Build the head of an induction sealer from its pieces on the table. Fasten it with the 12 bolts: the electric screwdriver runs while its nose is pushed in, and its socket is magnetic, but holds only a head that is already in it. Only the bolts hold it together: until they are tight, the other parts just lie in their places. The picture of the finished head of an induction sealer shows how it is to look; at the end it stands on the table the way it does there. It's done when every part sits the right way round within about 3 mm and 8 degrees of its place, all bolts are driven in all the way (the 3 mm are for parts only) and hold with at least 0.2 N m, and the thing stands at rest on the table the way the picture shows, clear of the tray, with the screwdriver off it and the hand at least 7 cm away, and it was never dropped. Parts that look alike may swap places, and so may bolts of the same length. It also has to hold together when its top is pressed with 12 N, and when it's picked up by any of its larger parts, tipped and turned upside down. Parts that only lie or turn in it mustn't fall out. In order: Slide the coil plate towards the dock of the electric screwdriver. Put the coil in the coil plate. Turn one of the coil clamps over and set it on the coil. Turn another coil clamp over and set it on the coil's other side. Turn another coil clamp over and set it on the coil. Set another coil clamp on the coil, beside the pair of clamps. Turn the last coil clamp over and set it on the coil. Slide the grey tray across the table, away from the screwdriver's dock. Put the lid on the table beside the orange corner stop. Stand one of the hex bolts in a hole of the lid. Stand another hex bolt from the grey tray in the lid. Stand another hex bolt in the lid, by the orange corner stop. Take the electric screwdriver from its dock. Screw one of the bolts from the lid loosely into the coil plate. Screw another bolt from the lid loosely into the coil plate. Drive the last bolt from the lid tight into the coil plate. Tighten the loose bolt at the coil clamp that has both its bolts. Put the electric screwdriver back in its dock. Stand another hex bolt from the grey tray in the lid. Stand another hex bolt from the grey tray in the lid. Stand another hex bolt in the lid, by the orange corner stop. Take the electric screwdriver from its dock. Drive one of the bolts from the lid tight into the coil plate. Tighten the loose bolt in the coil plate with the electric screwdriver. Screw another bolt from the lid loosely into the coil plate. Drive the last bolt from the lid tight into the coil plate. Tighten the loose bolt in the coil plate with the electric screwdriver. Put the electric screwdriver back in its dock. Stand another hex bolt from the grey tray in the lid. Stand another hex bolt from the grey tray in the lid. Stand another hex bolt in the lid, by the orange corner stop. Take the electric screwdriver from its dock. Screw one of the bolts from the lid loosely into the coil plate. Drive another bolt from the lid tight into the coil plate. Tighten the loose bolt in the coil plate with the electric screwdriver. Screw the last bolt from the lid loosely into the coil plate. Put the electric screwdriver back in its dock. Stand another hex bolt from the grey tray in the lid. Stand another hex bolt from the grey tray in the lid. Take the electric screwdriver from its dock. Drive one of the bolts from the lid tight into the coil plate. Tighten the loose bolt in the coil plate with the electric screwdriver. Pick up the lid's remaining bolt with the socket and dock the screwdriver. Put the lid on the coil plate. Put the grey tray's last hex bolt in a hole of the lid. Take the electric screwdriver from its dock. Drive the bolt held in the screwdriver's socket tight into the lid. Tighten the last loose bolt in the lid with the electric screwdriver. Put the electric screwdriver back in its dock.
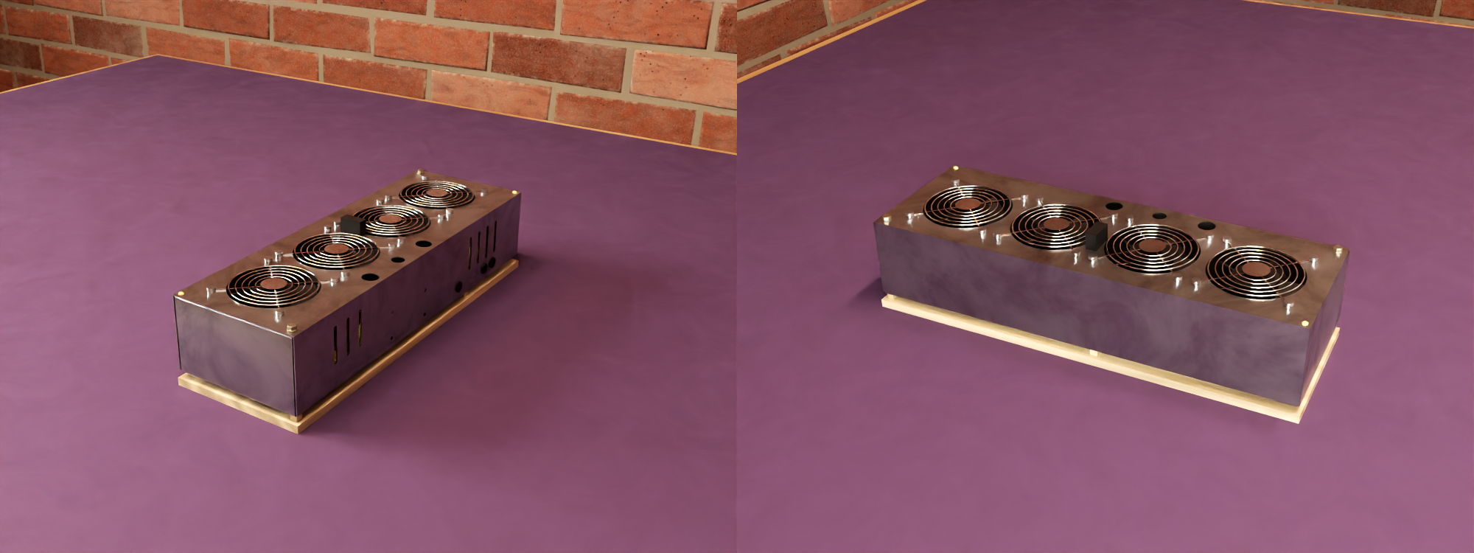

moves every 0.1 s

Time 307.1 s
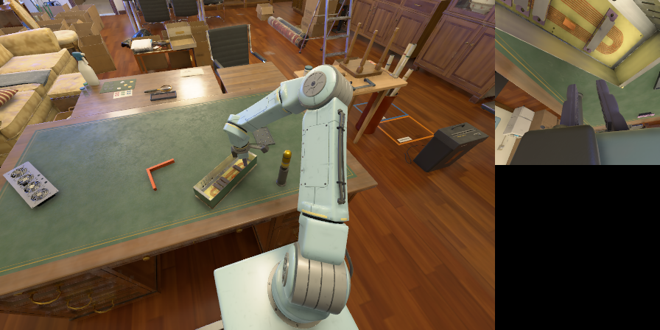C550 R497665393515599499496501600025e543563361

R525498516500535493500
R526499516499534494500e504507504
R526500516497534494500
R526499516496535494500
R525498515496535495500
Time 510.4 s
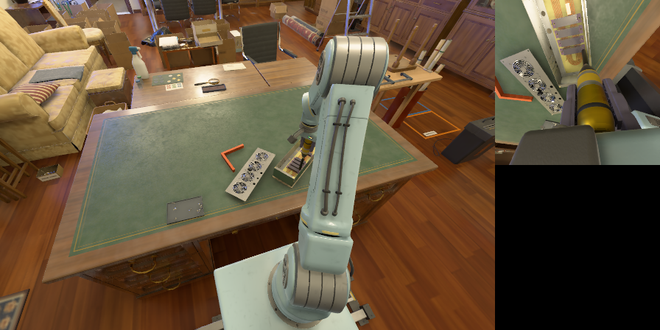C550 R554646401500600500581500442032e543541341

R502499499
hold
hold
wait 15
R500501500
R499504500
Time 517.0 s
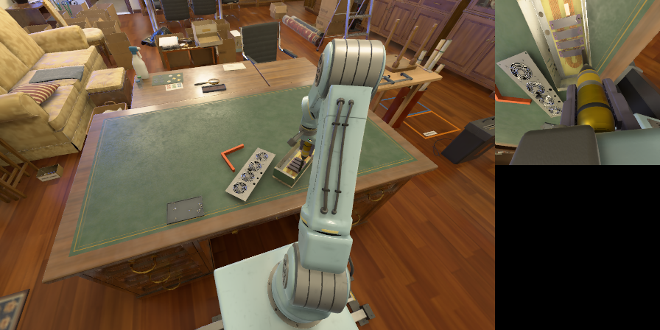C550 R555650401500600500581500442032e543542343

hold
hold
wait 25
R500493500
R500485500
R500476499
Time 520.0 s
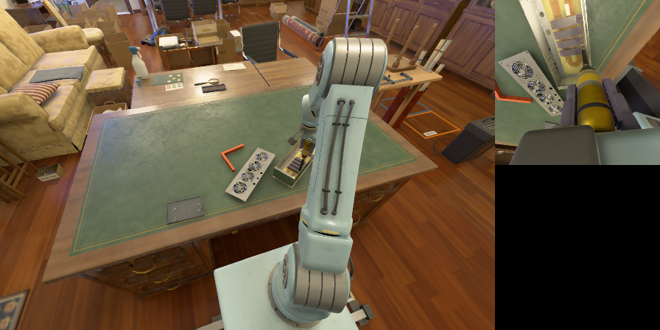C550 R555647401500600500581500441032e543541342

R500470498
R499474498
R497482498
R488487493
R478488486
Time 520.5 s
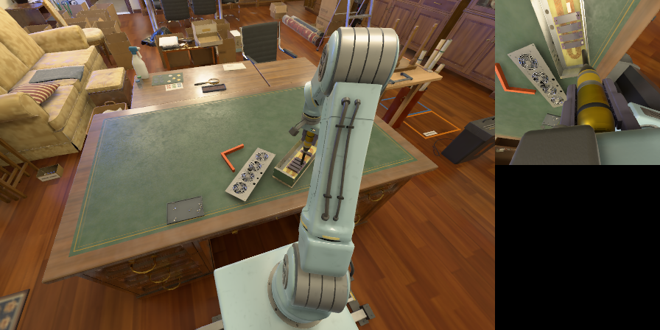C550 R554636400500600500581500441032e541535335

R466490480
R459493478
R454494476
R452494474
R453496474
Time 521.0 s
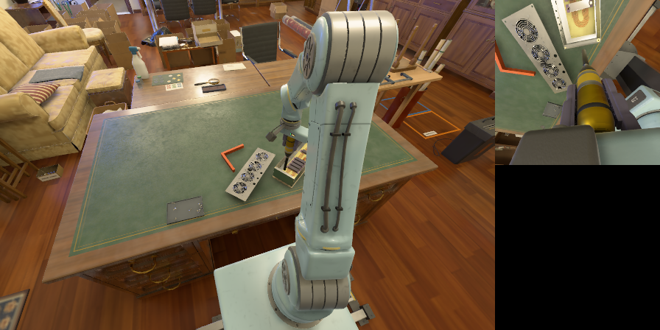C550 R533632388500600500581500441032e531528324

R454499474499500500500
R455501473
R455502471
R457504473
R459507475e487498493
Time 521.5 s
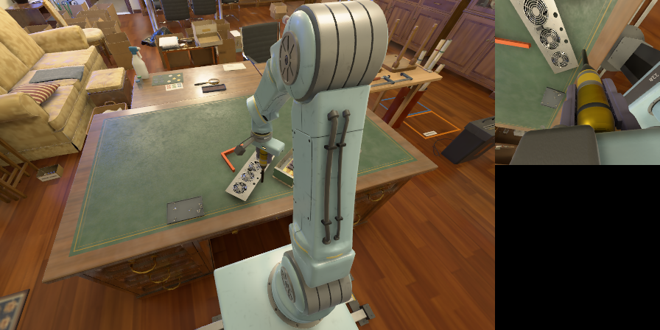C550 R506633372501600499581499441032e521525315

R464515479
R471524483
R481525489
R490519495
R497509498
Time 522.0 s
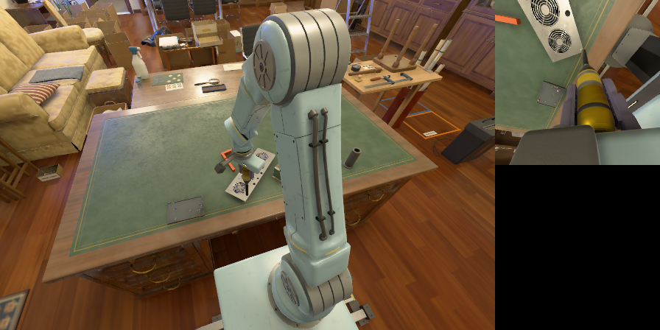C550 R493644364501600499581499441032e514528319

R499503499
R500499500500500499500
hold
R500499500
hold
hold
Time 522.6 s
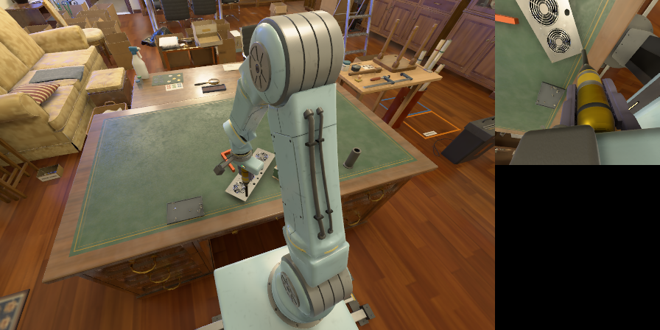C550 R493645364501600499581498441032e513528320

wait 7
R500500500
R497504500
R493510500
R494512501
R497510501
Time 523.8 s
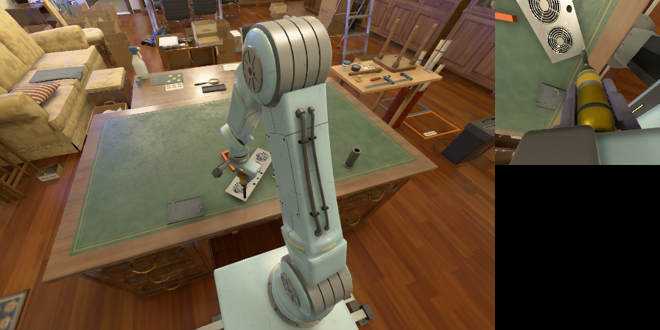C550 R491649364502600499581498441032e511530322

R499507501
R499505501
hold
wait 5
R500500500
hold
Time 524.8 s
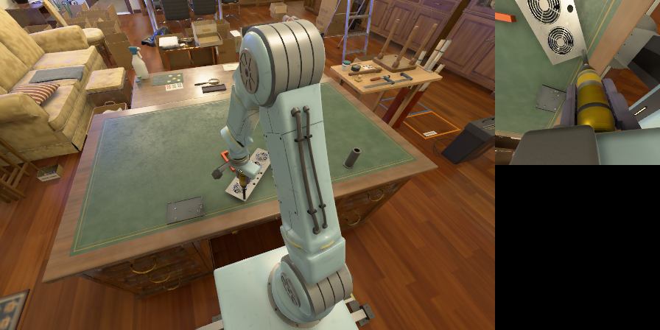C550 R490651364502600499581498441032e509532324

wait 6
R499500498
R498500496
R499500497
R503500502
R503500502
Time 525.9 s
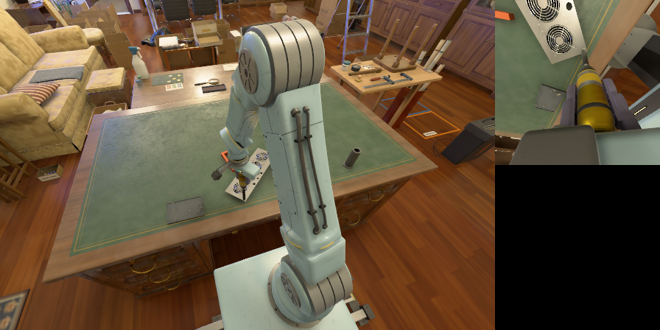C550 R491651364501600499581498441032e509531324

R499500498
R498500497
R501500501
hold
R500500501
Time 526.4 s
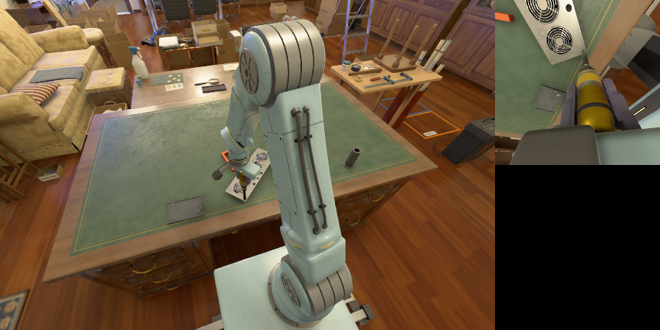C550 R491651364501600499581498441032e509531324

R498500500
hold
hold
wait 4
R500501499
R500502499
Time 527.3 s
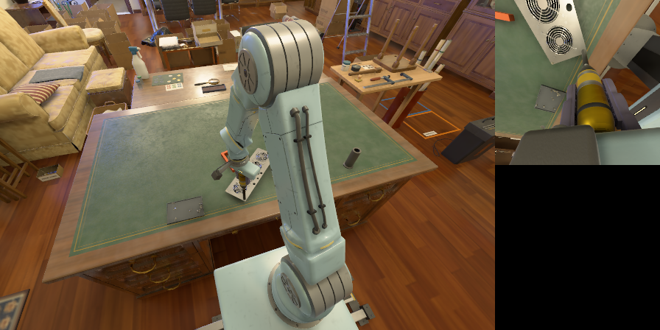C550 R490651364502600499581498441032e509532324

R500504500
R500505500
hold
hold
R500499500
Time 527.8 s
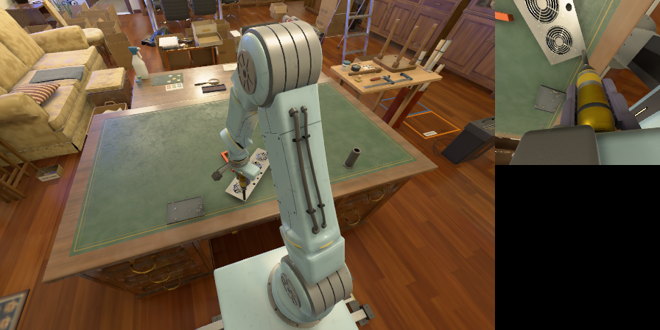C550 R490652364502600499581498441032e509532325

R500495501
R500491501
R500488500
R499486500
R499485499
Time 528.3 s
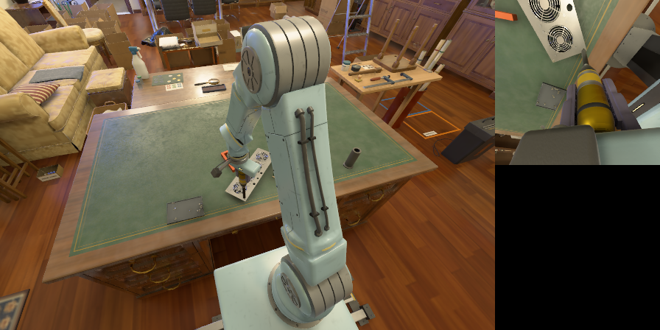C550 R490647364502600499581498441032e510530322

R500488499
hold
R500499501
hold
hold
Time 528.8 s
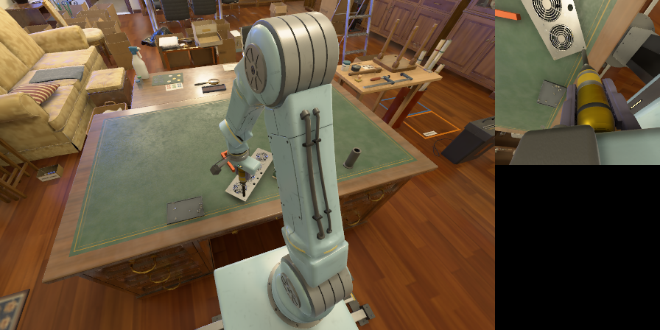C550 R490644364501600499581498441032e511528320

hold
hold
hold
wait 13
R503494501
R507487504
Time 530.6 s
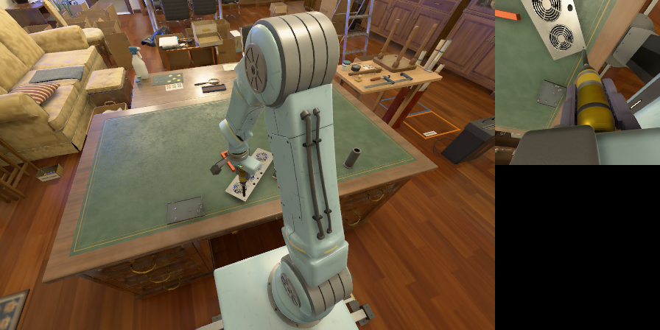C550 R490644364501600499581498441032e512528319

R514479509
R521473513
R529475519
R535483525
R539492530
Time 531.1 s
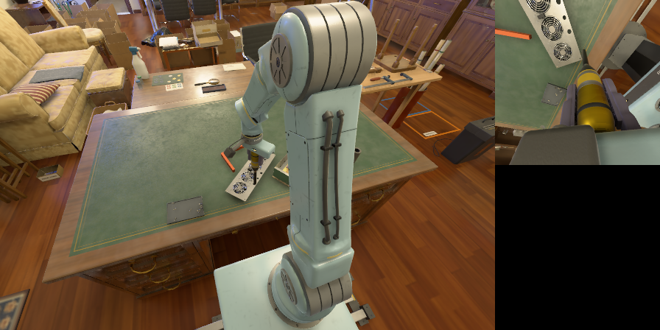C550 R503632373501600499581498441032e520525316

R540497531
R541500532
R540502533
R542501534
R544499534e523513522
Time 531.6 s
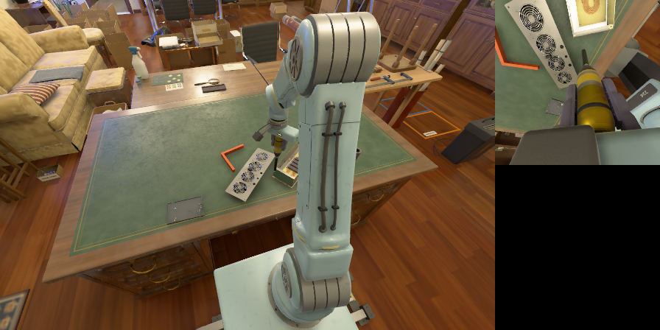C550 R523632389501600499581499441032e528530327

R544498533501500501500
R543498530
R542498530
R542499532
R543500532
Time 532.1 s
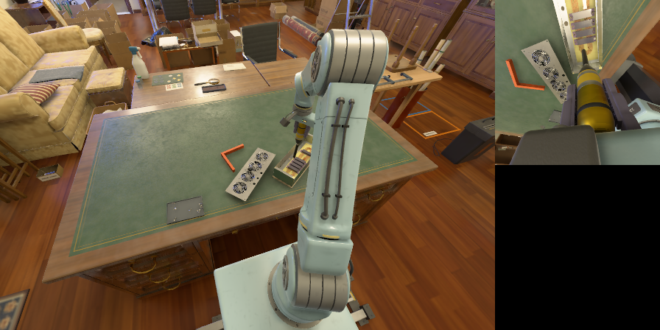C550 R548632408500600499581500441032e540538339

R543500531
R543501531
R542502530
R536502526
R528502520
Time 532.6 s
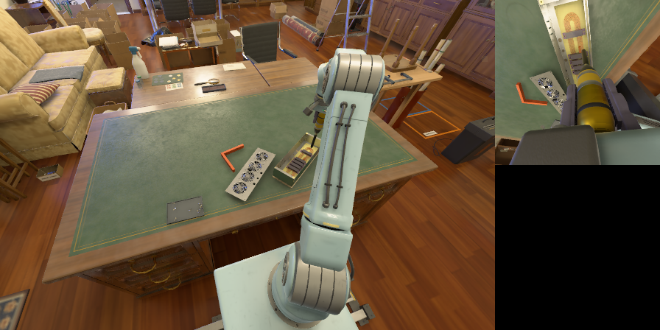C550 R571633425499600499581500441032e551552351

R516505512
R508510505
R501518501
R500526501
R499524501
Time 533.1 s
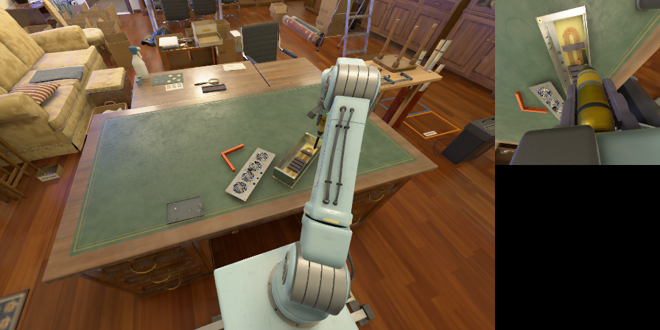C550 R575641428500600500581500442032e554559356

R499516500
R499509499
hold
hold
hold
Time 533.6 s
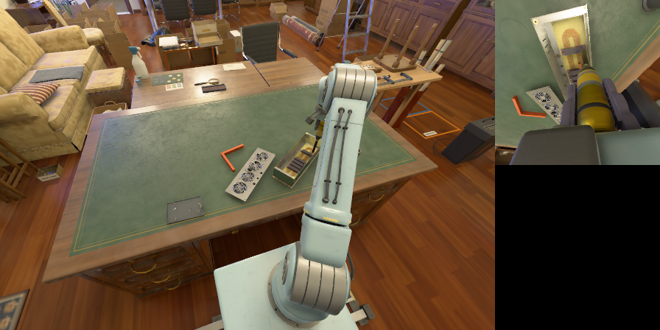C550 R575646428500600500581500441032e555560357

hold
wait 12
R500500500
R501503499
R501506499
R501506499
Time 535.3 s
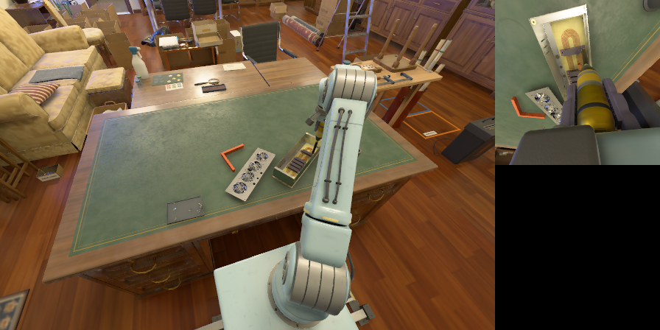C550 R575647428500600500581500441032e555561357

R500504500
R500503500
R500503500
R500503499
R500502499
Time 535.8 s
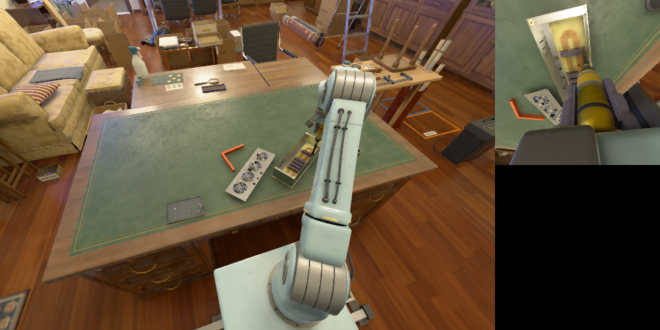C550 R575650428500600500581500441032e555562358

R500501500
R500501500
hold
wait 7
R500500500
R500501500
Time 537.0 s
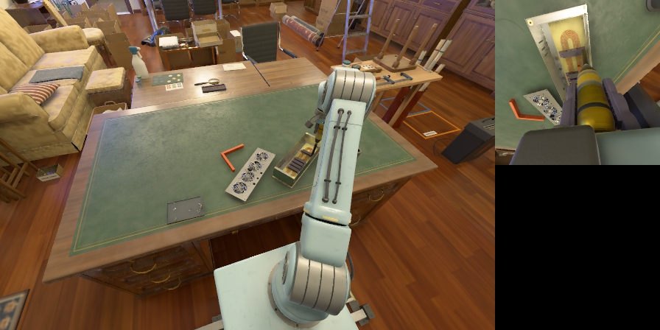C550 R575651428500600500581500441032e555562358

R500501500
R500501500
R500503500
R500503500
R500505500
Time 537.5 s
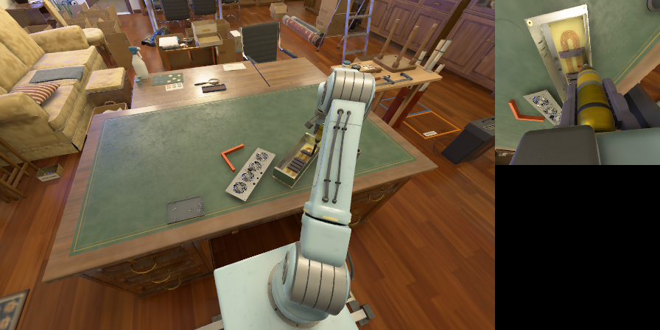C550 R576651428500600500581500441032e555563359

R500505500
hold
hold
hold
hold
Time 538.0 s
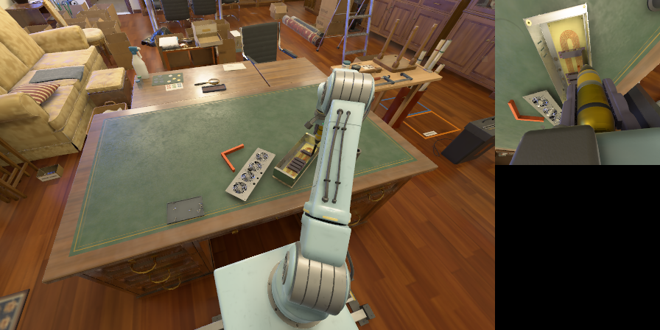C550 R575652428500600499581500441032e555563359

hold
hold
hold
hold
hold
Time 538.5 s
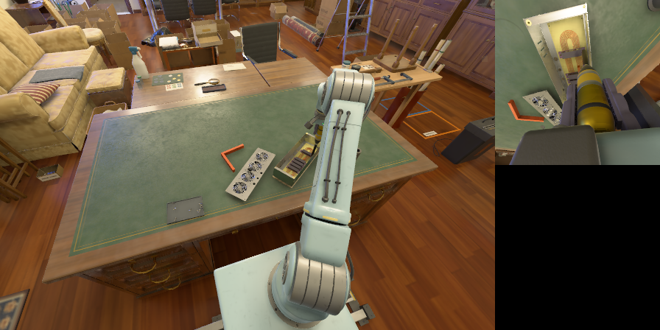C550 R575652428500600499581500441032e555563359

hold
hold
hold
hold
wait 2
R500503500
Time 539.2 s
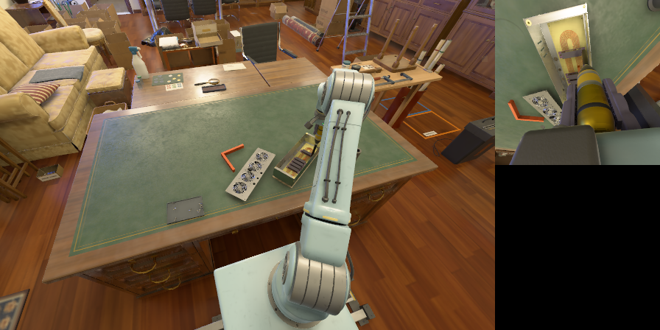C550 R575652428500600499581500441032e555563359

hold
hold
hold
R500503500
hold
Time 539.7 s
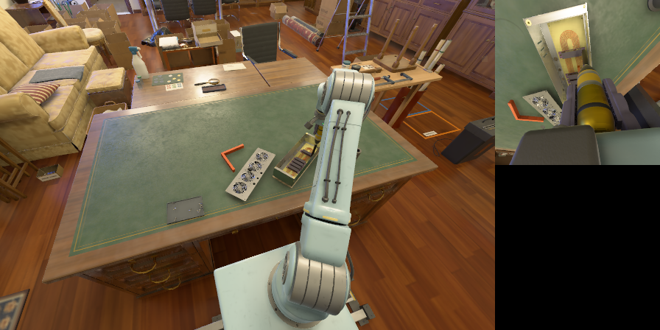C550 R575652428500600499581500441032e555563359

hold
hold
hold
hold
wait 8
R500501500
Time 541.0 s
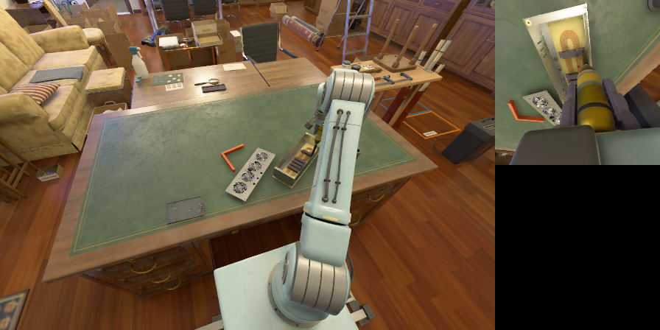C550 R575652428500600499581500441032e555563359

R500498500
R500496500
R500494500
R501492500
hold
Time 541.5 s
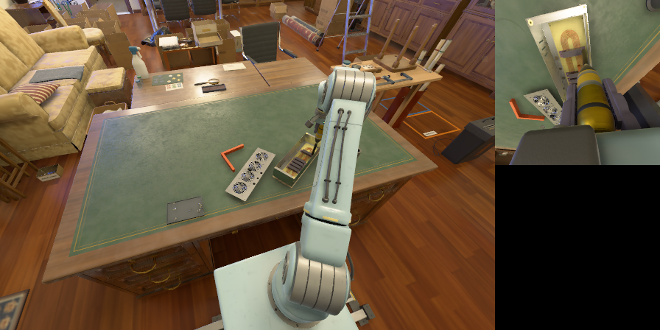C550 R576650428500600500581500441032e555562358

hold
hold
hold
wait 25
R500495500
R500488500
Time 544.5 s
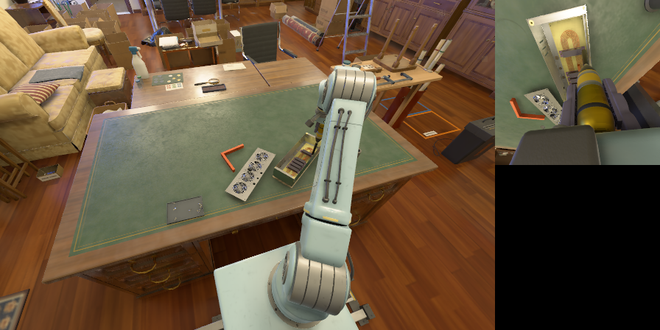C550 R576649428500600500581500441032e555562358

R500478500
R499471500
R498473499
R497480497
R490486494
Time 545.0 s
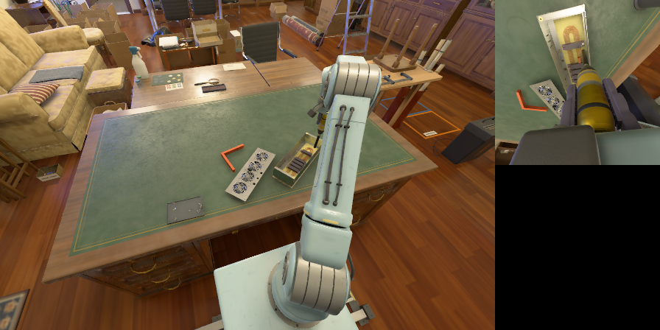C550 R574636427500600500581500441032e554556354

R480488490
R468489486
R458493483
R453496479
R453497476
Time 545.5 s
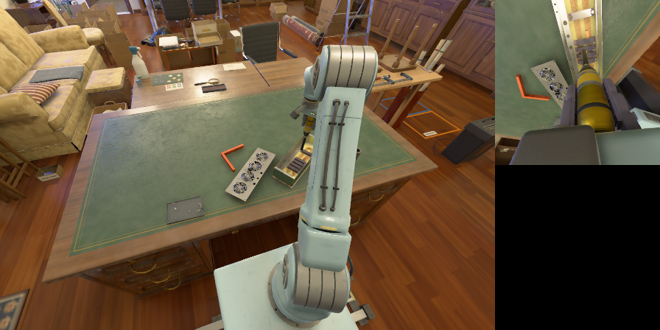C550 R554633418500600500581500441032e544546347

R454497474
R454498474
R454498475
R454496476499500500500
R454496477
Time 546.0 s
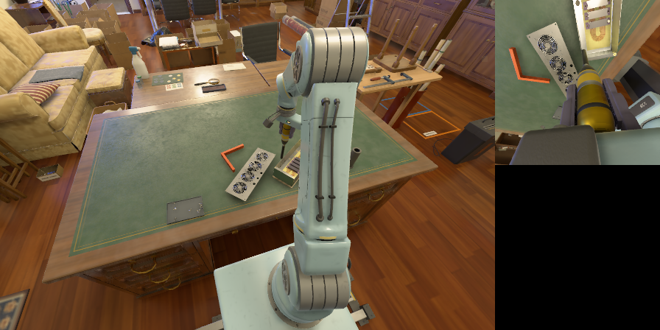C550 R529632404500600500581500441032e531536337

R453498477e482490485
R451500476
R453499476
R453500477
R454501478
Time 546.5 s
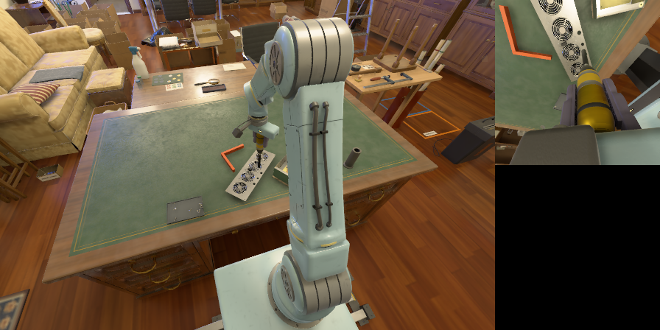C550 R504632391500600499581499441032e520532329

R454502478
R453500477
R454502478
R456506479499500499500
R461513482
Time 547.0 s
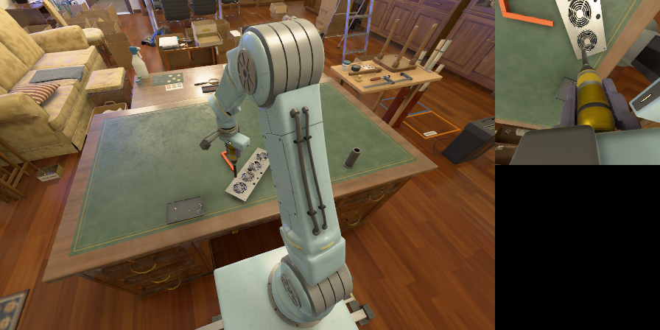C550 R479634379501600499581498441032e509531323

R468519485500500500500
R478521489
R486519492
R493512495
hold
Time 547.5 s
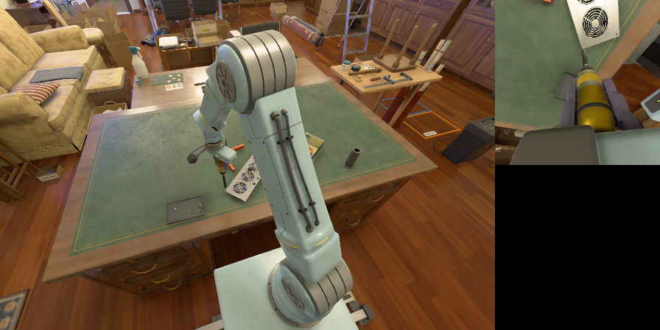C550 R470644374501600499581499441032e501535325

hold
hold
R500499500
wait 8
R500500500
R499505501
R498511502
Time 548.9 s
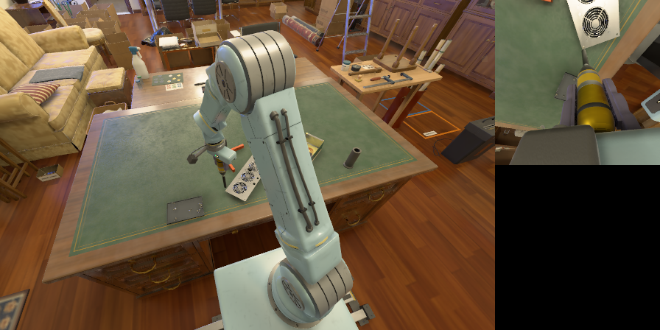C550 R470645374501600499581499441032e500536326

R499513503
R500512502
R500508500
R500505499
R500502499
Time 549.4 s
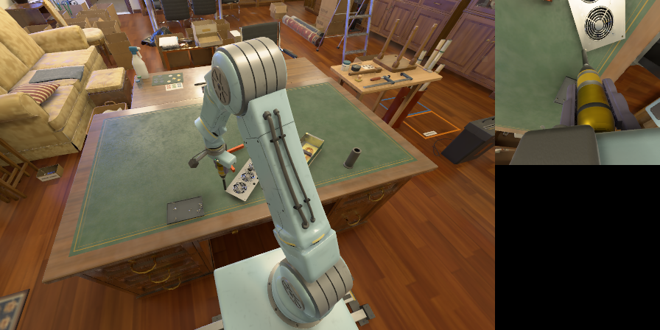C550 R470650375501600499581499441032e498538329

hold
hold
hold
hold
hold
R500500500
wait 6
R500500501
R500501501
hold
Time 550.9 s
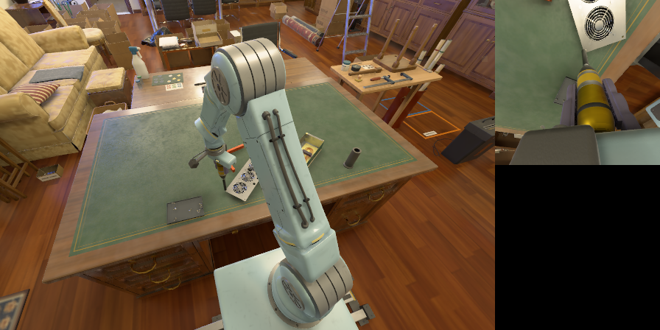C550 R470651375501600499581498441032e498539330

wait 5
R500501499
R498501497
R498501496
R502501499
R504501502
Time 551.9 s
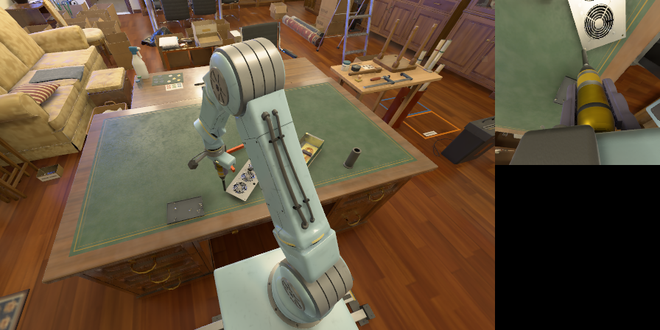C550 R469651375501600499581499441032e498538329

R502501499
R499501496
R501501498
R503501502
R502501503
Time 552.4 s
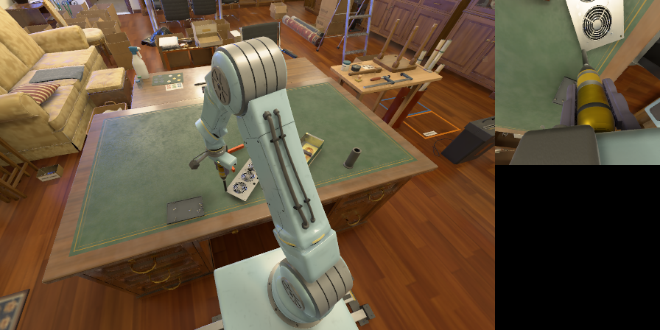C550 R470651374501600499581498441032e498538329

R498500501
hold
hold
hold
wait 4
R500502500
